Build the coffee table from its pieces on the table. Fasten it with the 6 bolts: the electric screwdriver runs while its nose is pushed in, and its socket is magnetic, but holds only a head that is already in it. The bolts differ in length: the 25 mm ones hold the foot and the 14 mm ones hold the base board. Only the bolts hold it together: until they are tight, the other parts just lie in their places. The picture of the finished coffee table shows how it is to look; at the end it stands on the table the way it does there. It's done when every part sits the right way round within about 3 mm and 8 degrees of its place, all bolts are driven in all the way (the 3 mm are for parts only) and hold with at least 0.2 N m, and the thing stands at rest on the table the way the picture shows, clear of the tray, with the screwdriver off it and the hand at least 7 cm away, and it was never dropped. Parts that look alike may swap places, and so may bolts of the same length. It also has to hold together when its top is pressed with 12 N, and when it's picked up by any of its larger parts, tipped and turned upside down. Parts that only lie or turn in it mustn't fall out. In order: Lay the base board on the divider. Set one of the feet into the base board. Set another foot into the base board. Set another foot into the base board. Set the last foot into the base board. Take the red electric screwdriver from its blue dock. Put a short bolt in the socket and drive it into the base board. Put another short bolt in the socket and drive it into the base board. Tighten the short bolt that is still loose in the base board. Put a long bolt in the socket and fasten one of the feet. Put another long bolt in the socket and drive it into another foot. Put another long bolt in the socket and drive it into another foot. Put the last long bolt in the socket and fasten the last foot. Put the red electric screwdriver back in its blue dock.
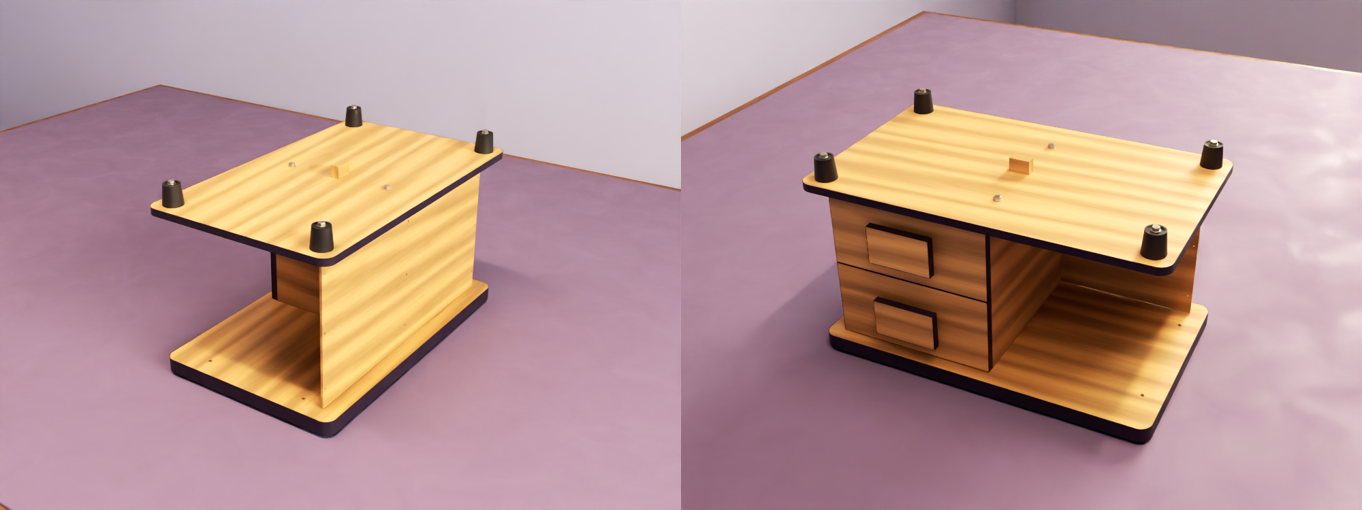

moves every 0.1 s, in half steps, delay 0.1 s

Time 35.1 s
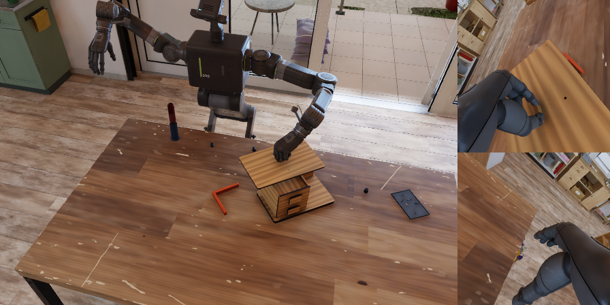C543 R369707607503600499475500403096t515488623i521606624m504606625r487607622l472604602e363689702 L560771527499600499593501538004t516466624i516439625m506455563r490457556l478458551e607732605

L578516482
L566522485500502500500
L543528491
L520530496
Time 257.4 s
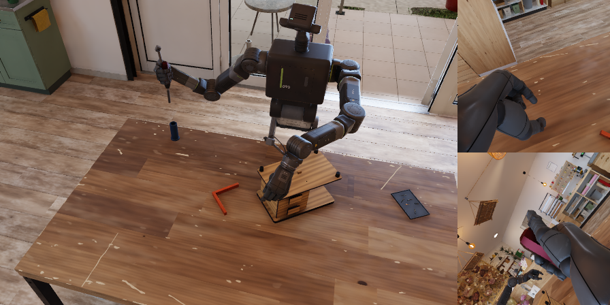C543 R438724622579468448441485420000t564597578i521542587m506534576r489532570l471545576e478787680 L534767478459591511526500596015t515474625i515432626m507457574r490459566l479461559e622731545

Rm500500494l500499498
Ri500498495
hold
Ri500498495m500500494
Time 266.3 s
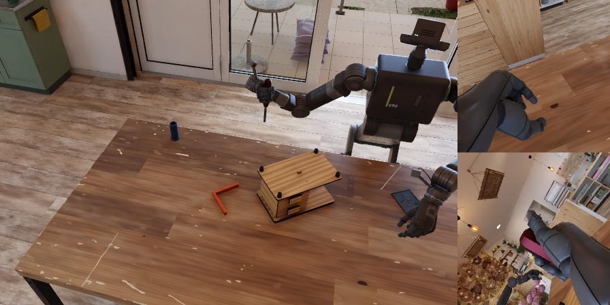C543 R551724584579468448441485420000t564597578i521540586m505532574r490530569l471542575e591787642 L647768440459591511527500596015t515474625i515432626m507457574r490459566l479461559e735731506

hold
hold
hold
hold
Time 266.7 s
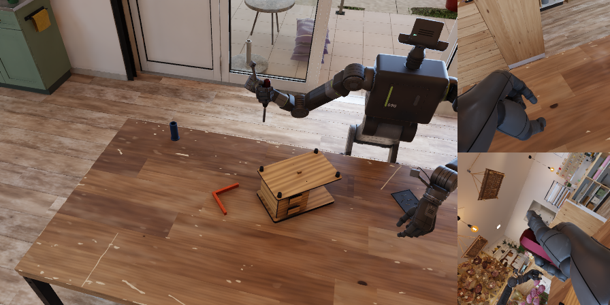C543 R552724584579468448441485420000t564597578i521540586m505532574r490530569l471542575e591787642 L648767440459591511527500596015t515474625i515432626m507457574r490459566l479461559e736731506

hold
hold
hold
hold
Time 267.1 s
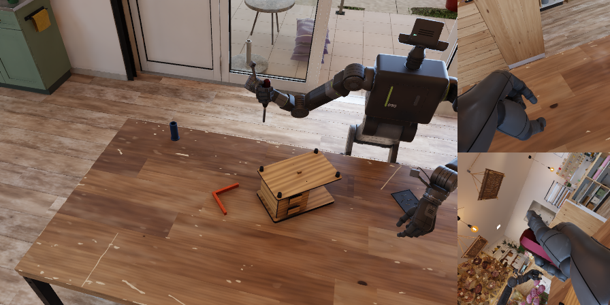C543 R552724584579468448441485420000t564597578i521540586m505532574r490530569l471542575e591787642 L647767440459591511527500596015t515474625i515432626m507457574r490459566l479461559e736731506

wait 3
Lt500501500i500499500
Lt499508501i499490501
Lt499521502i499477501
Lt500531500i500469499
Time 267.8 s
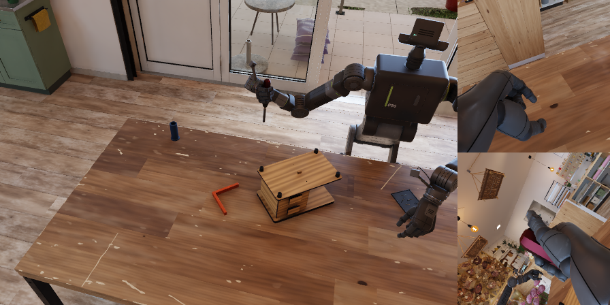C543 R552724584579468448441485420000t564597578i521540586m505532574r490530569l471542575e591787642 L647767440459591511527500596029t514483626i514421627m507457574r490459566l479461559e736731506

Lt501529497i501473497
hold
hold
Lt500503499
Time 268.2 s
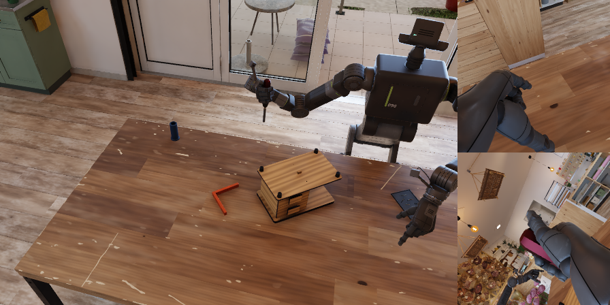C543 R552724584579468448441485420000t564597578i521540586m505532574r490530569l471542575e591787642 L647767440459591511527500596069t515511623i515396624m507457574r490459566l479461559e736731506

hold
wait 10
L505498503t500492502i500503501
L512498508500506498500t500486501i500508501
L522500516499514496500t500485500i500512501
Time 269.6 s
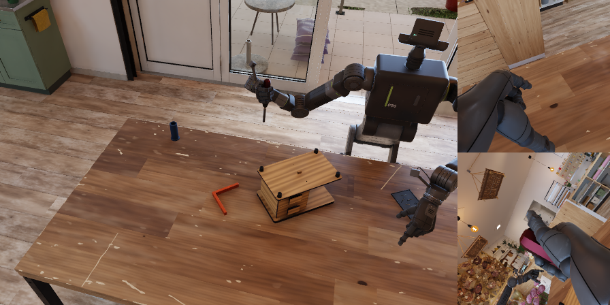C543 R552724584579468448441485420000t564597578i521540586m505532574r490530569l471542575e591787642 L648768440460591512528500596061t515505624i515400626m507457574r490459566l479461559e737731506

L536500527497526495500t500488495i500510500
L548502535496534493500t500489488i500505498
L553504540496536491500t501489484i500506490
L551508543496538491500t501491487i501511483
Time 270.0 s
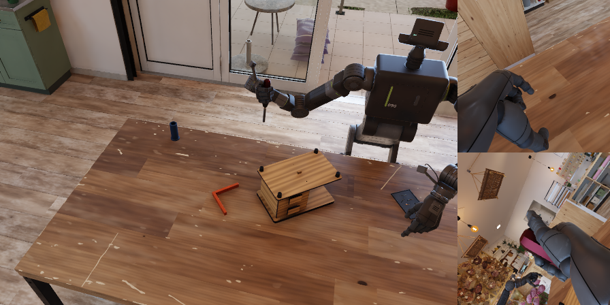C543 R552724584579468448441485420000t564597578i521540586m505532574r490530569l471542575e591787642 L658769448470594517551501586035t516486611i515415621m507457574r490459566l479461559e748733505

L551512543496538493500t501489493i501511484
L551514541495538493500t501490498i501510491
L551518543495538493500t501489499i501510497
L549520543495538493500t501492500i501510500e548510507
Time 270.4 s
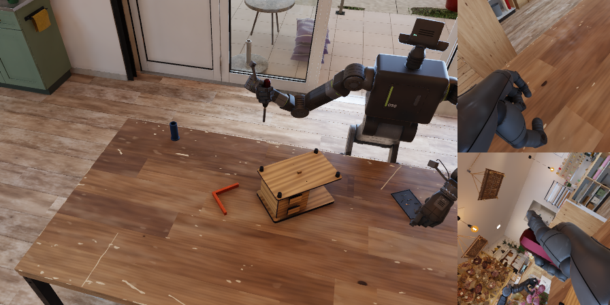C543 R552724584579468448441485420000t564597578i521540586m505532574r490530569l471542575e591787642 L668772456479596520570501572018t517475607i517427608m507457574r490459566l479461559e760736506

L549522541493536493500i501512500
L549524541493536493500t500497500i500505500
L551528543493538493500t500496500i501505500
L553534542493538495500t499503499i500503499
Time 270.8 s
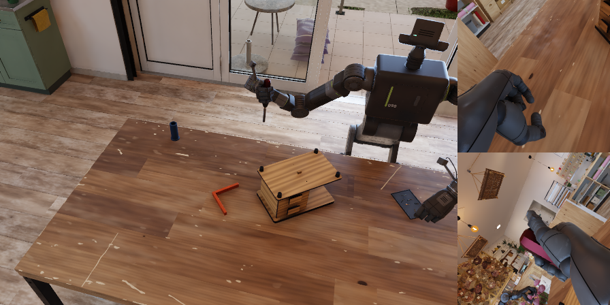C543 R552724584579468448441485420000t564597578i521540586m505532574r490530569l471542575e591787642 L678778464489598519586500551007t518469607i518437608m507457574r490459566l479461559e770739508

L551538543491538496500t500499498i501508497m500500498r500500498l500500498
L551542543491536496500t501492495i503513494m500500497r500500497l501500497
L549544541491536496500t502487494i503514493m500500497
L549546541491536498500t502488495m500500497r500500497l501499497
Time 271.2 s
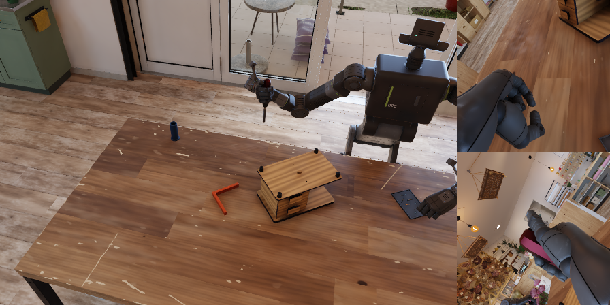C543 R552724584579468448441485420000t564597578i521540586m505532574r490530569l471542575e591787642 L689786473496599514597500526000t518462603i521450603m507457571r490460563l479461557e779744512

L549550543491538498500t499503503i497490505m500500503r500500502l500500502
L551556543492538500500i497490505e539518523
L553562542492538500500t499505503r500500504l500500503
L551562543492536500500t500503502l500500502
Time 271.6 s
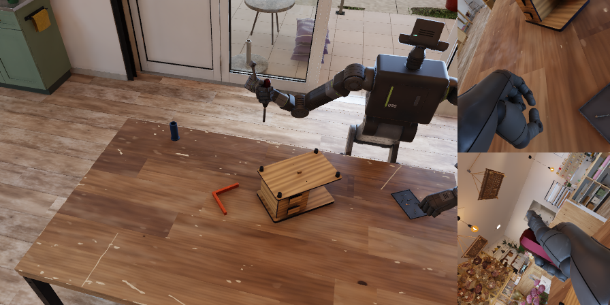C543 R552724584579468448441485420000t564597578i521540586m505532574r490530569l471542575e591787642 L700798481500600507600500499001t517465605i518441608m507457574r491460565l479461559e788749517

L549562543490536500500
L544558538492532502500
L532542526494524501500
L522526516496516501500
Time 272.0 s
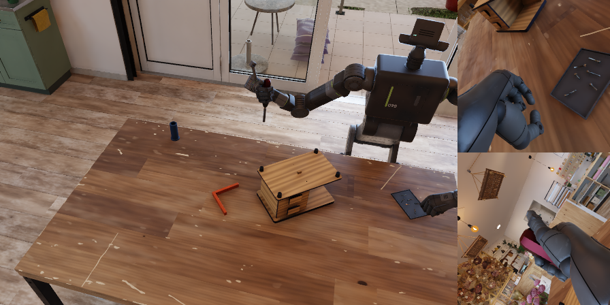C543 R552724585579468448441485420000t564597578i521540586m505532574r490530569l471542575e591787642 L709810489500600501597500476002t518466606i518440608m507457574r491460566l479461560e794754522

L511512506
L506504501
hold
hold
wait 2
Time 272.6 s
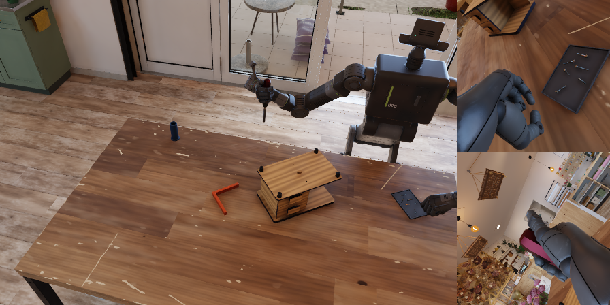C543 R552724585579468448441485420000t564597578i521540586m505532574r490530569l471542575e591787642 L710812490500600500596500473002t518466606i518440608m507457574r491460566l479461560e795754523

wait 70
L500498500500498500500i500499500
L495490505502492500500
L486482513502484500500
L478474521504474501500
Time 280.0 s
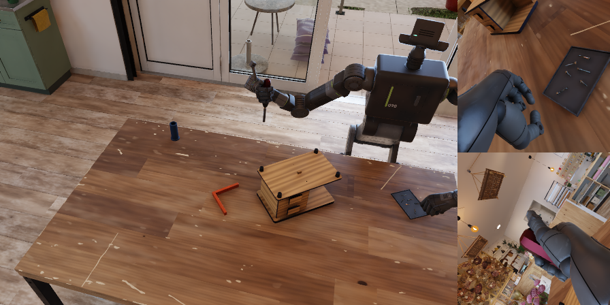C543 R552724584579468448441485420000t564597578i521540586m505532574r490530569l471542575e591787642 L708809492501600501598500481003t518466606i518439608m507457574r491460566l479461560e795753523

L470470524506468501500
L473472526506464501500
L476478523506464501500e506484501
L480484522506464501500
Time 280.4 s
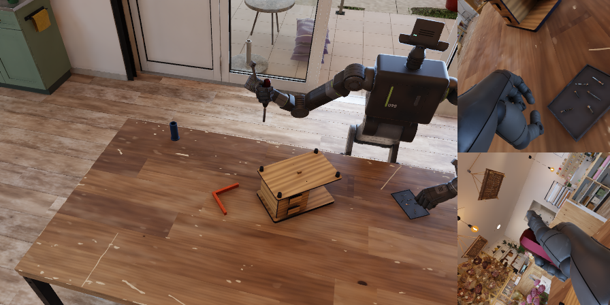C543 R552724585579468448441485420000t564597578i521540586m505532574r490530569l471542575e591787642 L702804497500600505600500504003t518466606i518439608m507457574r491460566l479461560e797751523

L484490522506462501500
L488500523506462501500
L490504520506464501500
L494506520507464503500
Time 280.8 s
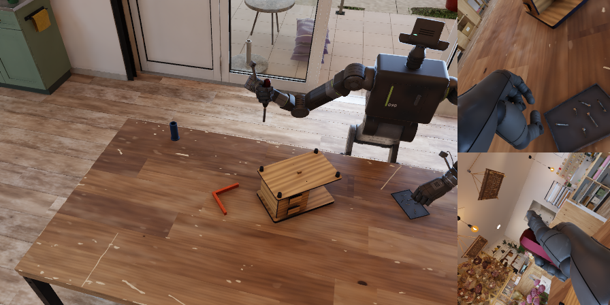C543 R552724585579468448441485420000t564597578i521540586m505532574r490530569l471542575e591787642 L699804502497600509595500530003t518466606i518439608m507457574r491460566l479461560e798751524

L498510519505462503500
L504514518505462503500
L505518515505462503500
L507520515505462503500
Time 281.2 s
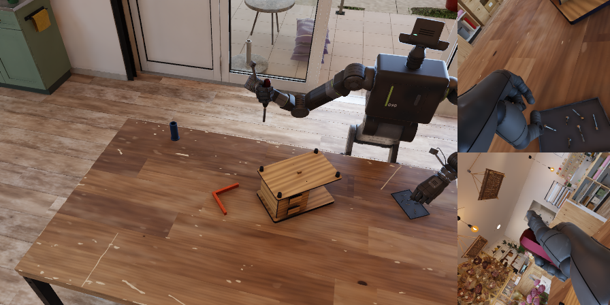C543 R552724585579468448441485420000t564597578i521540586m505532574r490530569l471542575e591787642 L699807506492599511582500558003t518466606i518439608m507457574r491460566l479461560e800755527

L511522516505464503500
L517524515505464505500
L521524512505462505500
L525524513505462505500
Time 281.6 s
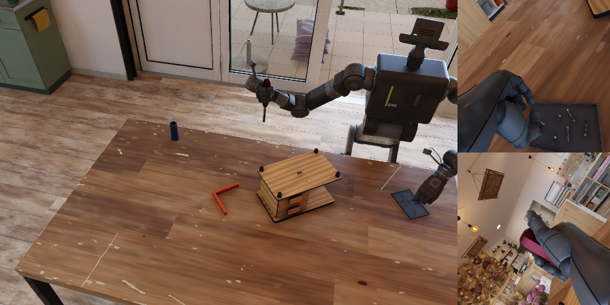C543 R552724585579468448441485420000t564597578i521540586m505532574r490530569l471542575e591787642 L702812509485598512563500577003t518466606i518439608m507457574r491460566l479461560e802760532

L527524513503464505500e515516524
L531524512503464505500
L533524510503464505500
L536522509503462504500
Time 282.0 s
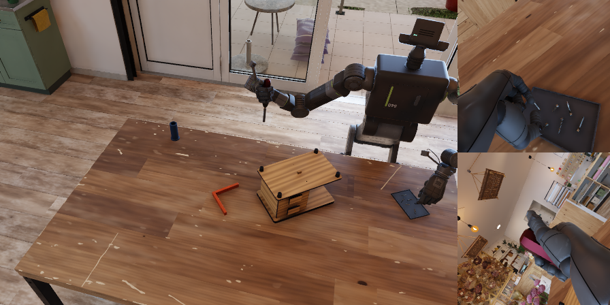C543 R552724585579468448441485420000t564597578i521540586m505532574r490530569l471542575e591787642 L707816512479597509544501590003t518466606i518439608m507457574r491460566l479461560e806763538

L540522508503462504500
L545520509501464506500
L546518507501466506500
L538512507501472504500
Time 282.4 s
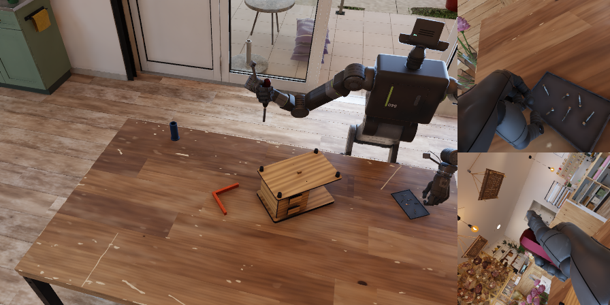C543 R552724585579468448441485420000t564597578i521540586m505532574r490530569l471542575e591787642 L716821514474596504516500599003t518466606i518439608m507457574r491460566l479461560e811764545

L527506505501480504500
L515502501500488502500
hold
hold
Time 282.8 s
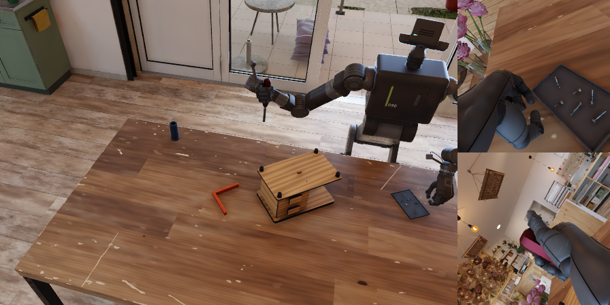C543 R552724585579468448441485420000t564597578i521540586m505532574r490530569l471542575e591787642 L718821514472596502509501600003t518466606i518439608m507457574r491460566l479461560e812764547

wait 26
Lt500501500
L496502499
L486504501500498500500
L472510502500494500500
